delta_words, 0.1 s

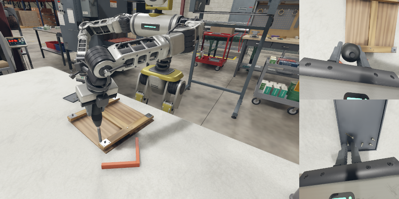R -390 465 921, 0 100 0, -94 0 34, 12. L -175 298 452, -28 90 34, 77 0 64, 36. Base. Camera 481, 2 48 88, 100 -4 0

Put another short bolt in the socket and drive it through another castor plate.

R right 0 L up 1 tipaway 0 close 10 B500500500
